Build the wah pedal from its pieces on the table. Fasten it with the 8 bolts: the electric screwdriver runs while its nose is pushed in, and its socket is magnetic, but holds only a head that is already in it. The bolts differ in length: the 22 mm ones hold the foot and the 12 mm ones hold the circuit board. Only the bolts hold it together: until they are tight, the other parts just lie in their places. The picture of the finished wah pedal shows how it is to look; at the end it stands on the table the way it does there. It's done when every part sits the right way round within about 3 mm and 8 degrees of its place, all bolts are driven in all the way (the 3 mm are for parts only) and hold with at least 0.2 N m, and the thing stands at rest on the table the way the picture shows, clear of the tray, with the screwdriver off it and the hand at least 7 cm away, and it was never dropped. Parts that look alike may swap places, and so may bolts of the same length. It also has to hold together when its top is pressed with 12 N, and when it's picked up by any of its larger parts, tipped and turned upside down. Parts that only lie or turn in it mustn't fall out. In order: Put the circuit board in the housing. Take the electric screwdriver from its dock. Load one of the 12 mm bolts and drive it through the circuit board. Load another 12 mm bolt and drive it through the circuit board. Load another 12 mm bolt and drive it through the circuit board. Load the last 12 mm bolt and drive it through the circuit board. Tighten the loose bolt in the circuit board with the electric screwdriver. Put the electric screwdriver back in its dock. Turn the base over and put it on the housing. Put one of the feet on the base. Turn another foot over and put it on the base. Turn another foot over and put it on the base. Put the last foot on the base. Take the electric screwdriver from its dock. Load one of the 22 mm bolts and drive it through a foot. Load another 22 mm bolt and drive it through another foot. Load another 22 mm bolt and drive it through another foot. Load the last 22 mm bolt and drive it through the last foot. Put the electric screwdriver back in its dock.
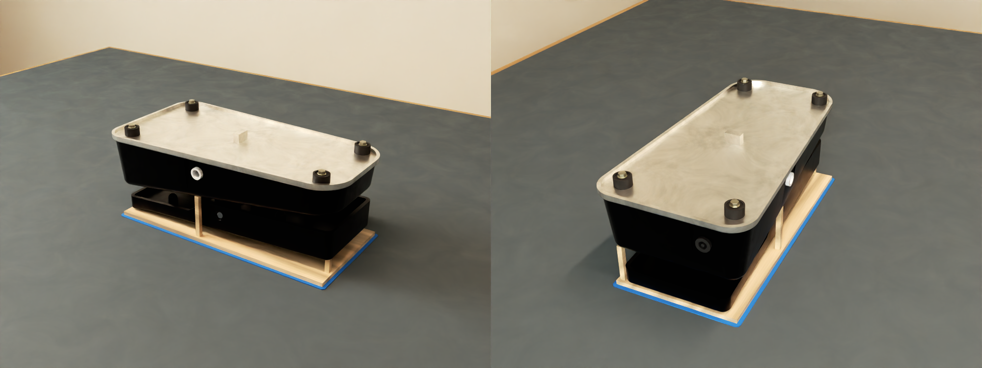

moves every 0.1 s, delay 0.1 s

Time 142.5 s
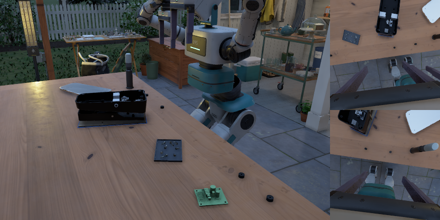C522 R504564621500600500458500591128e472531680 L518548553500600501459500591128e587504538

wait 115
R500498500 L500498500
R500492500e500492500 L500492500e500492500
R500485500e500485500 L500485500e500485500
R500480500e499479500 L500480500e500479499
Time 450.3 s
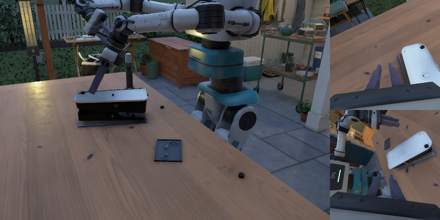C522 R441557584563562453436576513031e462513656 L432584495451587496495502600028e533517466

R519532514489484508500
R522537517487480509500
R524541518486478509500
R525541520485478509500
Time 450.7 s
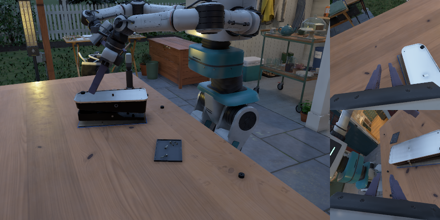C522 R450572591567561459428567482034e463519663 L432584495451587496495502600028e533517466

R525539522485478510500
R524536522486477510500
R522535520486477510500
R521536520486477509500
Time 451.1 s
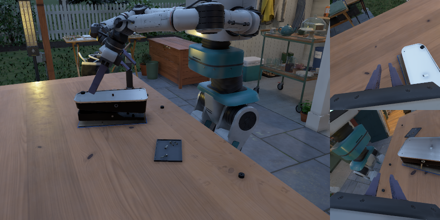C522 R461589600571563469432548445034e466527671 L432584495451587496495502600028e533517466

R520536521487476509500
R518536521487476509500
R515536519487476508500e503509504
R513536517487477508500
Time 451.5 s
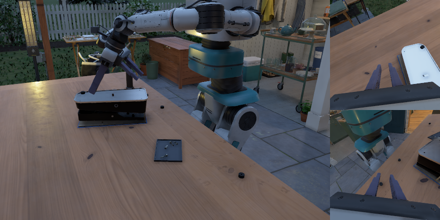C522 R469605609571568481452526416034e468532675 L432584495451587496495502600028e533517466

R512535514488478507500
R511533513489479507500
R509529511490482506500
R507522509492486505500
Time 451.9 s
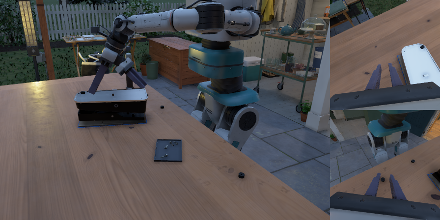C522 R474619615568573491481506402034e469537675 L432584495451587496495502600028e533517466

R503512505496492503500
hold
R500500499500500500500
hold
hold
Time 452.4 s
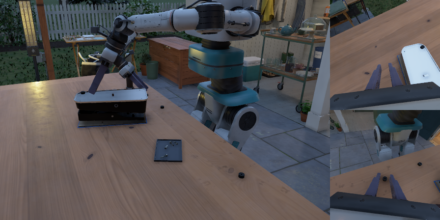C522 R476624617567574494491500400034e469539675 L432584495451587496495502600028e533517466

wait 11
R500501500
R502504500
R503508499
R504510499
R504510499
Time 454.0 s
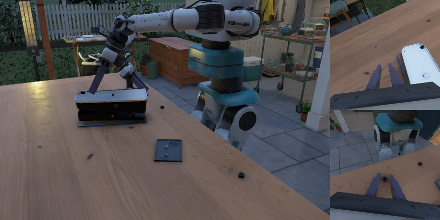C522 R476626616567574494491500400034e469541675 L432584495451587496495502600028e533517466

R504509500
R502506500
hold
hold
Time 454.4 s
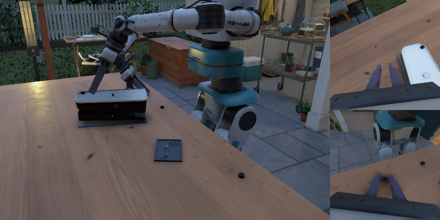C522 R478629616567574494491500400034e469542674 L432584495451587496495502600028e533517466

R500500500500500500466
hold
hold
hold
hold
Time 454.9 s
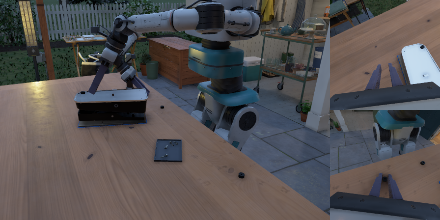C522 R478629616567574494491500400018e469542674 L432584495451587496495502600028e533517466

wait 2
R500498500
R499495500
R498490499
R499486499
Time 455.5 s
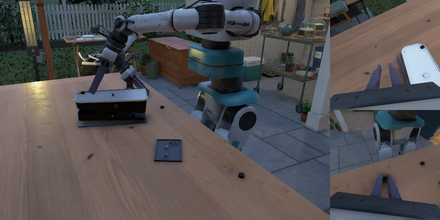C522 R478629616567574494491500400017e469541675 L432584495451587496495502600028e533517466

R500486500
R501488501
R501493500
hold
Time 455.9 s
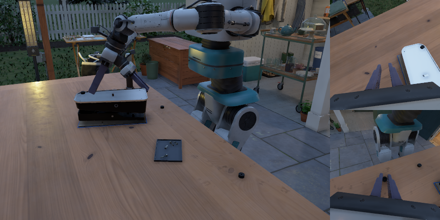C522 R478623616567574494491500400017e470539676 L432584495451587496495502600028e533517466

R500500500
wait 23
R500499499499500500500
R499498498497499500500
R498496496493497501500
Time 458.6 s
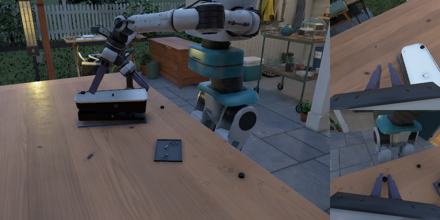C522 R478622616567574493491499400017e470539677 L432584495451587496495502600028e533517466

R497493494489496501500
R496490491485494502500
R494488489480492503500
R492486487477491503500e506497509
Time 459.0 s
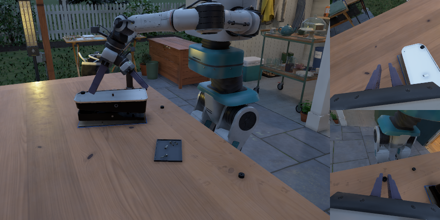C522 R476619613566574486498484401017e471538679 L432584495451587496495502600028e533517466

R492484485475491504500
R492484484474492505500 L501500502501500500500
R492484482474492505500 L503501507503499499500
R491484480474492506500 L506500515506498498507
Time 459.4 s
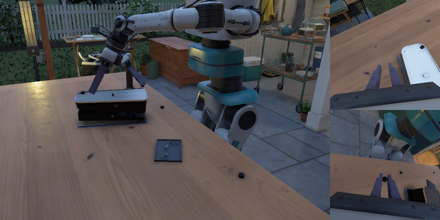C522 R473613607564570468513450415017e474538683 L432585496451587497495501600028e533517466

R492485480475492507500 L508501524511496497500
R492485480475492508500 L511501532515495495500
R491485479474493509500 L516500540520494494500
R491485480474493509500 L519498546523493493500
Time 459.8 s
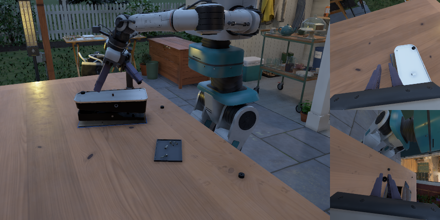C522 R469606599562561451529424442017e475541684 L436585505456589508489486598029e533518466

R491484481475493510500 L522498549524492492500
R491484482476493511500 L522497550525492492500
R491485482476493511500 L522496549526493492500e507513495
R492485482476492511500e496509492 L520495548526493492500
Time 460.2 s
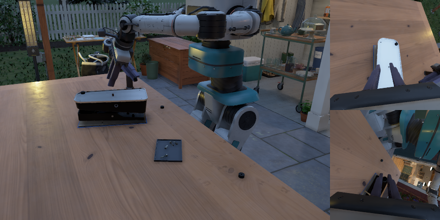C522 R465598589560547435548414482017e476546683 L446583529464585538473451583035e535525463

R492484483476492512500 L517495547526493492500
R492483483476492513500 L516495545526493492500
R494487483477492513500 L516498542525493491500
R495487484478492513500 L514495540525493491500
